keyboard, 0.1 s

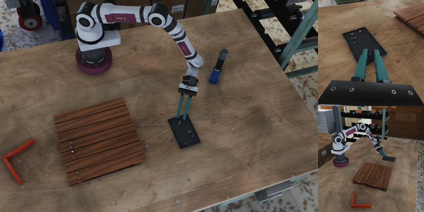R 196 1180 682, -20 53 -82, -97 0 24, 17. Camera 1210, 7 85 52, 100 -8 0

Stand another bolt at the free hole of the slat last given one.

> f2 s2 q1 x4
